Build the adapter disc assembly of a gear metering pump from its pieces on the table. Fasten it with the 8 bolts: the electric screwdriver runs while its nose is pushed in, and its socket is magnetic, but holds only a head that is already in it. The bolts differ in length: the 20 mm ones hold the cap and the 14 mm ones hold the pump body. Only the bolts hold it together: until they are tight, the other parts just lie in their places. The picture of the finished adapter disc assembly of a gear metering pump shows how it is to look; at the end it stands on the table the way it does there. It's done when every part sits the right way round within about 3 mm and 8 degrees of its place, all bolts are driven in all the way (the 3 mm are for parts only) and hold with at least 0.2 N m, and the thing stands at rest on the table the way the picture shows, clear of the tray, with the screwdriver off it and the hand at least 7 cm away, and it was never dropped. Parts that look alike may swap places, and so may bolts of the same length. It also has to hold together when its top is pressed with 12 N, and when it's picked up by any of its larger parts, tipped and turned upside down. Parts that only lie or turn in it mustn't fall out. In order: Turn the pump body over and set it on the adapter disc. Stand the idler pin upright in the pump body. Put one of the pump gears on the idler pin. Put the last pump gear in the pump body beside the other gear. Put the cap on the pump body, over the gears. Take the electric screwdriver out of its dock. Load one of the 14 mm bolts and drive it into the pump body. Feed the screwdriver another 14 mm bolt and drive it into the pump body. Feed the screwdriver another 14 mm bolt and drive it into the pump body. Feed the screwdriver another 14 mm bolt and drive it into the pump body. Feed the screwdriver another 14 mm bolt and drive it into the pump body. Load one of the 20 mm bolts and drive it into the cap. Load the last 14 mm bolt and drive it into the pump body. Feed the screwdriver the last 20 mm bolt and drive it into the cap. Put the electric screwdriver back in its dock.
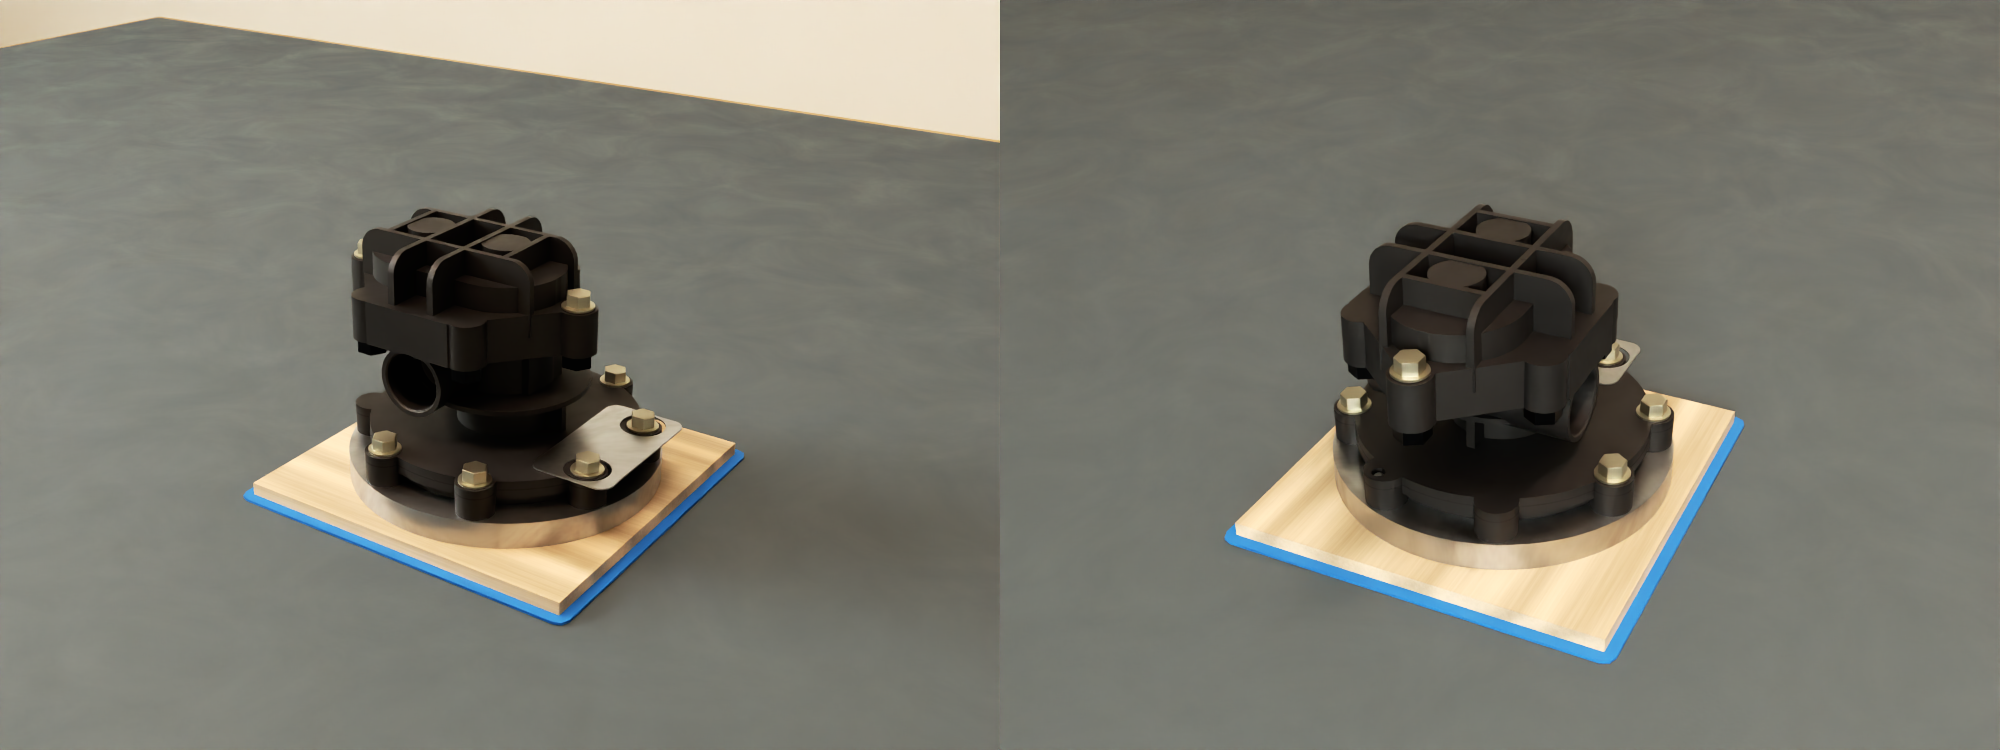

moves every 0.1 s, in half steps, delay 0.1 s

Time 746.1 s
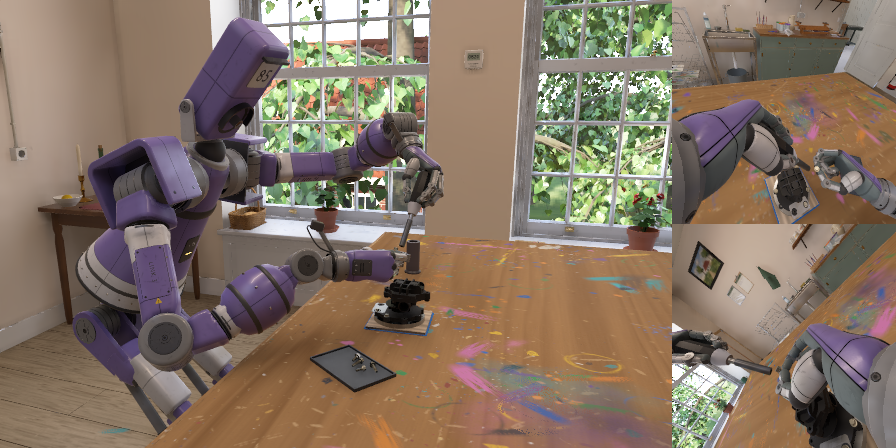C513 R535580526559510580581500441000t518540606i519554607m506545563r490543555e424605473 L547553542464579450412490547018t517469624i525439624m507433624r490456556e511545639

Lt498475490i498499500m498521491
Lt500477491i499498500m499520491
Lt500478492
hold
Lt501475491i499501500m499524489
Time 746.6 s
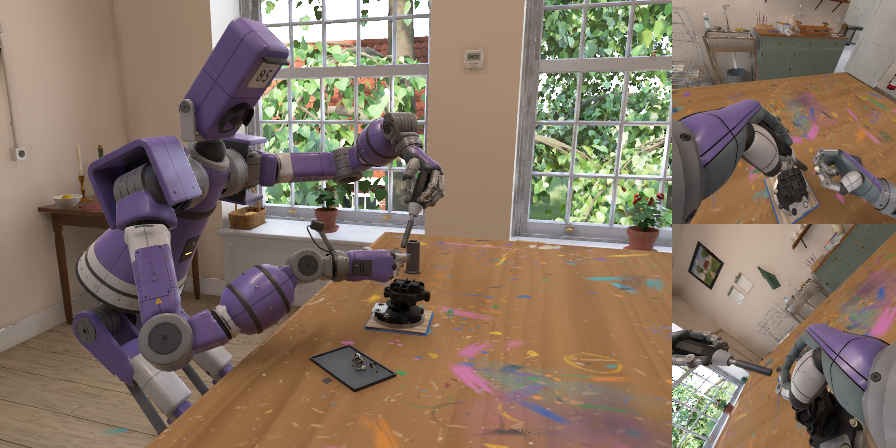C513 R535580526559510580581500441000t518540606i519554607m506545563r490543555e424605473 L547553542464579450412490547020t513469624i525438625m506431625r490456556e511545639

Lt502473489i498505499m498526487
L500498500497500501500t502471488i499506498m499527486
L494504498489500509500
L490510499479498514500i499505499
L490512497484498511500m498526487
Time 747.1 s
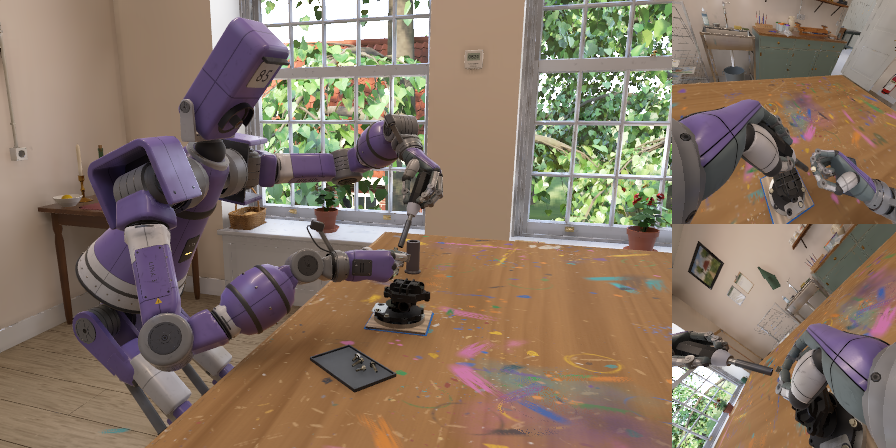C513 R535580526559510580581500441000t518540606i519554607m506545563r490543555e424605473 L546554542461574446413489548020t514470624i525438624m507432624r490456556e511546639

L493508496t503470488
R500498500 L496504494t503471489i499503499m497522490
L497504495t505471489i499502499m494521490
L497502497t505473490i499501500m495520491
L497500497t504474491m498523489
